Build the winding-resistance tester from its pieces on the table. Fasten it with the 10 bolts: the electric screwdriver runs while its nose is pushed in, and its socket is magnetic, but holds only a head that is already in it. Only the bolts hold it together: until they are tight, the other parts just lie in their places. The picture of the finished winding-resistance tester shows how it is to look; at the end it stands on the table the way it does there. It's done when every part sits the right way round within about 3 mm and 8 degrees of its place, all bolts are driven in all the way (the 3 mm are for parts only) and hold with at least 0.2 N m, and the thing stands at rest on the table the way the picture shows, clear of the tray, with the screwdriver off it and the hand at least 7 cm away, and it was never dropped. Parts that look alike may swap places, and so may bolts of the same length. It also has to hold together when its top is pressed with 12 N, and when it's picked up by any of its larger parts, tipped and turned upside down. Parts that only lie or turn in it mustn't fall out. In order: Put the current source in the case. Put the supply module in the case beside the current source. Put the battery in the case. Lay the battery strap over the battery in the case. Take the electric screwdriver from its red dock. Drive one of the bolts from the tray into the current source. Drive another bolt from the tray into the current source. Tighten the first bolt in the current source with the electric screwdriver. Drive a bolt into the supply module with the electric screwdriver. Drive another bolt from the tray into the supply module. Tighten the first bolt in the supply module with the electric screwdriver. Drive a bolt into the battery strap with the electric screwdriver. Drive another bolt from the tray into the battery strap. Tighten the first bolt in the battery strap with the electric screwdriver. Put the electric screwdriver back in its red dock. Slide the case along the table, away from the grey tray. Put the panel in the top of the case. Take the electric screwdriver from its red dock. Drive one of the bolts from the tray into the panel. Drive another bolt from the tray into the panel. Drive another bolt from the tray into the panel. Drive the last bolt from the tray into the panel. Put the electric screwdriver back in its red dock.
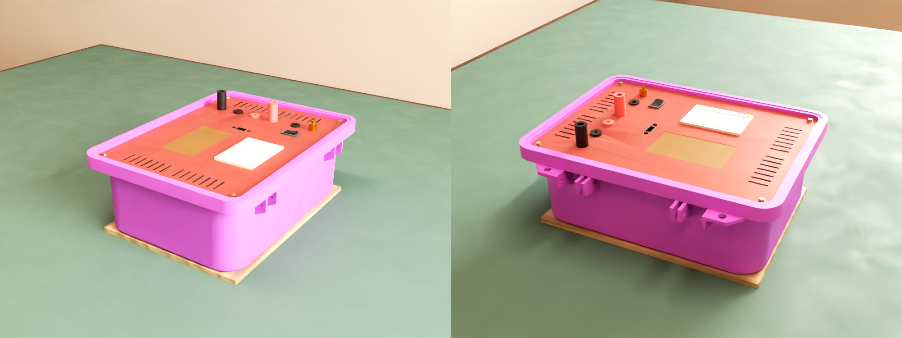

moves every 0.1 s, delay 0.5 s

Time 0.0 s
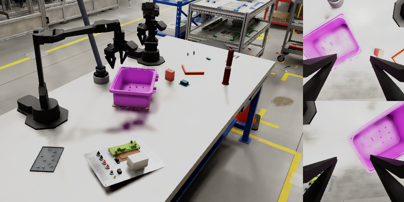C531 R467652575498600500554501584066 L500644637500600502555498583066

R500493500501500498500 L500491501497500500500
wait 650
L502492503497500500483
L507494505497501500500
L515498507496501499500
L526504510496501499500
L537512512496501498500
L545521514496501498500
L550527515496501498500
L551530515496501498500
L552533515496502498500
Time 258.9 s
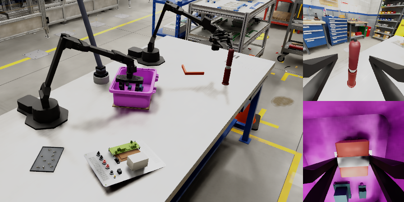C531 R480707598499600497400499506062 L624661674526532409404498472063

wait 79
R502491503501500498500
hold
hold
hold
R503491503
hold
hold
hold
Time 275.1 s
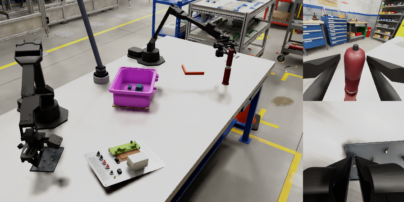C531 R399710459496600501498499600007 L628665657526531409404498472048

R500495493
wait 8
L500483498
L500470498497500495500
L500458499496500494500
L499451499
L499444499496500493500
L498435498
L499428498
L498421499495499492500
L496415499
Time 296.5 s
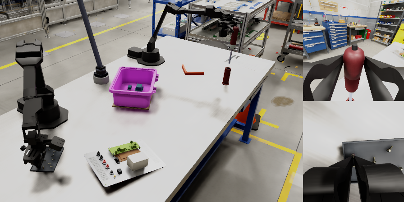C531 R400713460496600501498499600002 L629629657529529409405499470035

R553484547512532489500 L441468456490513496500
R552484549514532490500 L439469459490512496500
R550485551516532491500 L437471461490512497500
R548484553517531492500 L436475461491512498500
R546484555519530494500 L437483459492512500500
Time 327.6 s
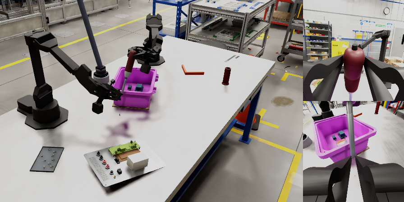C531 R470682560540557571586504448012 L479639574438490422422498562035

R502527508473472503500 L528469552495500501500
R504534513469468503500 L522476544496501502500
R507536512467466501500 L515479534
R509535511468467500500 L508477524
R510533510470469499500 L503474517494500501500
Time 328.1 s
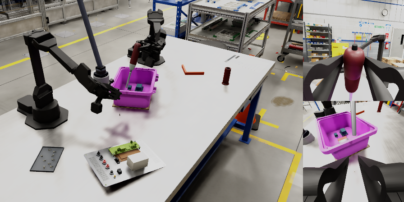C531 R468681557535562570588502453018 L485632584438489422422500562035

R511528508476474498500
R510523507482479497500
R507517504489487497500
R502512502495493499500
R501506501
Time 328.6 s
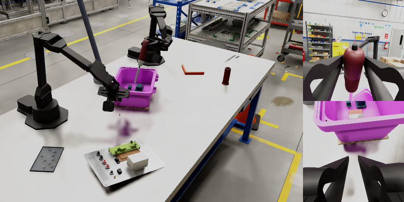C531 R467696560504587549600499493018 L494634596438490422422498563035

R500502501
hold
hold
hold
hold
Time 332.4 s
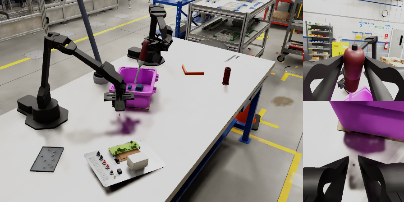C531 R468708563493596527598502520018 L494634597438490422422497563035

hold
hold
hold
hold
hold
hold
hold
hold
hold
hold
hold
hold
hold
hold
L500469508
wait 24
R502498501500500499482
R502499501500501499500
R503501501
R502503501
R501504501500501499500
R501506501
R501506500499501499500
R502506498
R502504496
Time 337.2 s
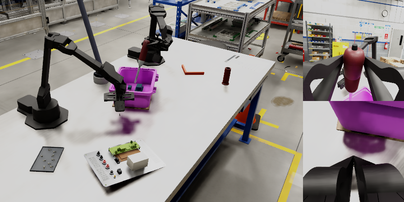C531 R468708563493596527598502519000 L494634598438490422422497563035

R502503495
R503500494
R506497493500500498500
R508494493
R509493493501500497500
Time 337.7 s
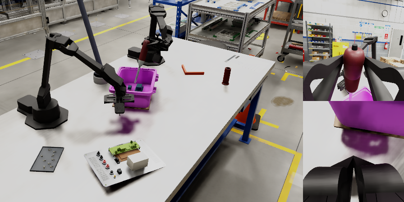C531 R468711562493596526598502518000 L494634598438490422422497563035

R509492494500500497500
R510489496499500496500
R510487498497500495514
R510486499495500494509
R510484501493500493500
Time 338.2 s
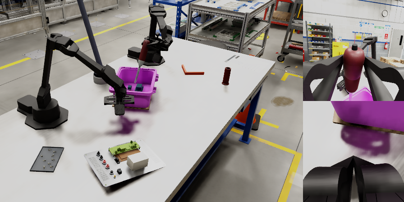C531 R469712561493596526598502518000 L494634598438490422422497563035

R510482502492500493500
R509482503492500493500
R508484502493500494500
R508485502495499494500
hold
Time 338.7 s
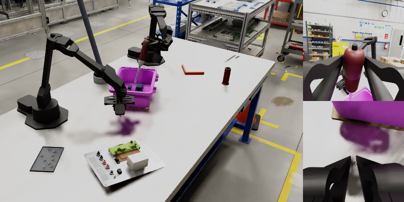C531 R469712559494597523598502518008 L494634598438490422422497563035

hold
hold
hold
hold
hold
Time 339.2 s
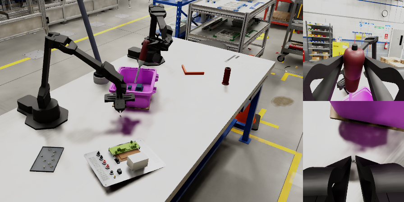C531 R470710559496599513598501518008 L494634598438490422422497563035

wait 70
R507490502500499496500
R508493500499497496500
R510495499497493496500
R511495496494488496500
R512496495491484495500
R511496494490482495500
R510495494491483495500
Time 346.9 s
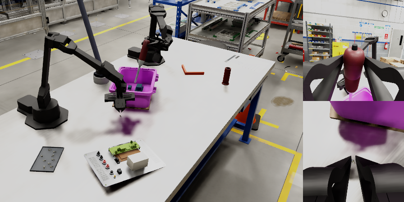C531 R470710559497599512598501519008 L494634598438490422422497563035

R510495495492486496500
R509494497495490497500
R508494499497494497500
hold
hold
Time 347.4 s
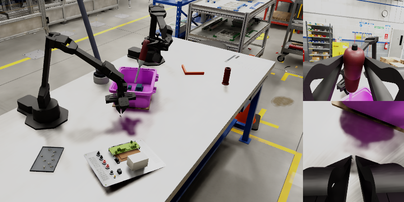C531 R472710556498600503594501534008 L494634598438490422422497563035

hold
hold
hold
hold
hold
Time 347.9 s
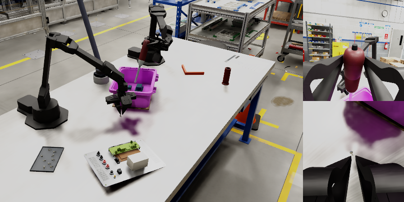C531 R472710554499600497590503543008 L494634598438490422422497563035

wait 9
R505496502
R503499502 L500472506494500501500
R500502502 L500473506
R497504501 L500474505
R496503501
R498501502
hold
hold
hold
hold
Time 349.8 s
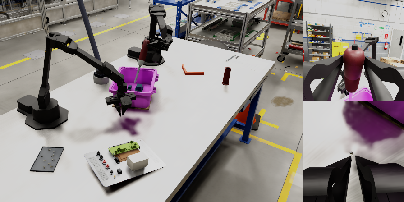C531 R472712554500600497590501544008 L495633598438489422422497563035

hold
hold
hold
R503498502
R504501502
R505502502
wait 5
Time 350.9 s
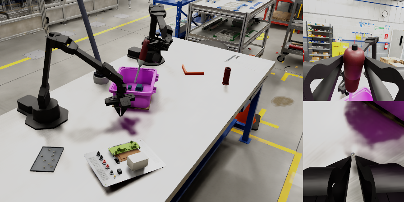C531 R472713554500600497590502544008 L495633598438489422422497563035

hold
hold
hold
R504496503
R502496503
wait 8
R502496503500499498492
hold
hold
hold
hold
hold
hold
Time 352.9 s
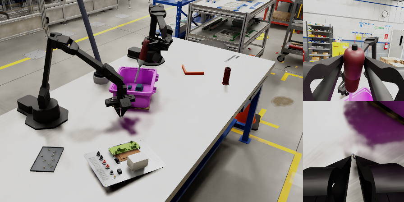C531 R471714554499600496590502544005 L495633598438489422422497563035

hold
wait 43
L499475504
R506491502501500497500 L497474500
R508484500501501496500 L494473493
R508478499504504496500 L488469482493500500500
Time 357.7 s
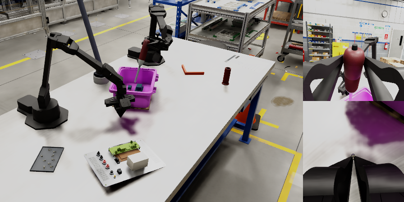C531 R471714554499600496590503544002 L495633598438489422422497563035

R507473499507507496500 L481467471493501500500
R504471500514514497500 L472470463493501500500
R499472502520521498500 L467476457
R498472504527527499500 L466485459
R496472506532531499500 L468493463496501502500
R497472507535534499500 L475496473
R499471508536535499500 L483494482497500503500
R501470508536535498500 L491487491
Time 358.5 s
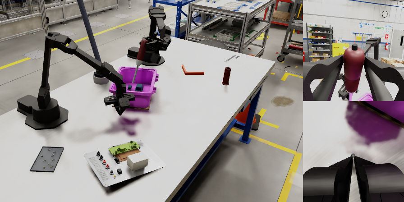C531 R470711555499600502592501539002 L491631590438488422422499562035

R502469508536535498500 L496480497
R503468507534533497500
R504468506531531497500
R505469505525525497500 L499469504
R505471504519519497500 L500466506493500501500
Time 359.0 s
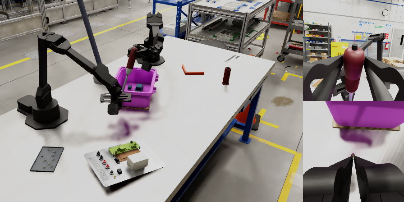C531 R469703557507591540600494497002 L480637576438489423422498563035

R506475504512512497500 L500465507
R507478504506506497500
R507482503502502497500
R505486503
hold
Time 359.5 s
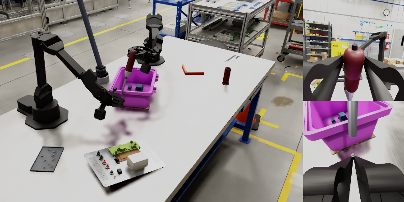C531 R469695560532567567589503454002 L479639575438489422422497562035

hold
hold
hold
hold
hold
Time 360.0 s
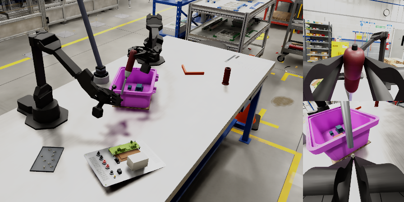C531 R470690561539560570584507446002 L479639575438489422422497562035

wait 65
R504489502 L500468507
R505486502 L500471506494500501500
R505484504 L499475506495501501500
R506482504 L499478505496501501500
R505483504 L498479505
R505485503 L499479504
hold
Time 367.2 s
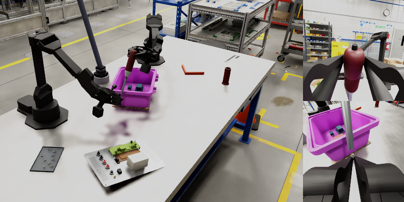C531 R470690561539560570584507447002 L479638575438489422422497562035

hold
hold
hold
hold
hold
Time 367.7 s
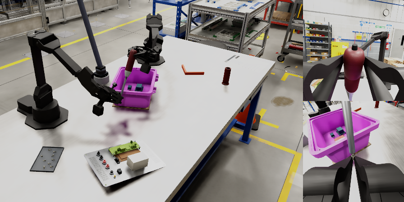C531 R470688562539560570584508446002 L479638575438488422422498562035

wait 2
R505487502
R505486502
R506485503
R506484503
R506480503
R506476504
R507472505
R508470506
R509468507
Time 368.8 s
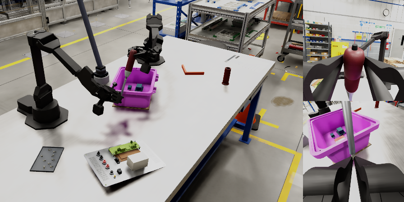C531 R470688562539560570584508446002 L479638575438488422422498563035

R509468507
hold
hold
hold
hold
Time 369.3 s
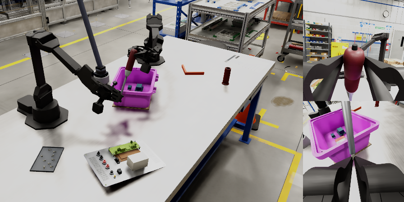C531 R470686562538562569584509446002 L479638575438487422422497563035

R507480505501500494500
hold
hold
R507481505
R506486503
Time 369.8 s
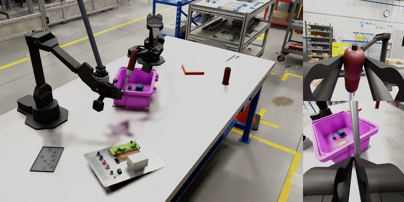C531 R471683563538561569584509446002 L481637575439487422421497562035

R504493501
R502501499
R501507497
R501509496
hold
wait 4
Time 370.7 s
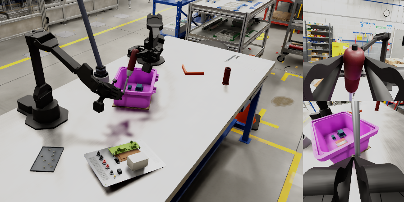C531 R471684563540560570585505447002 L481637575439488422421498562035

hold
R501497498
hold
hold
hold
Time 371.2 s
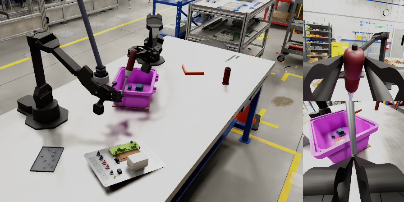C531 R471686562540559570585505447002 L480638575438488422422498562035

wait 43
R503496499
R506495501 L498478505
R508494503 L499478505496501501500
hold
R508493504
R507492503
hold
hold
hold
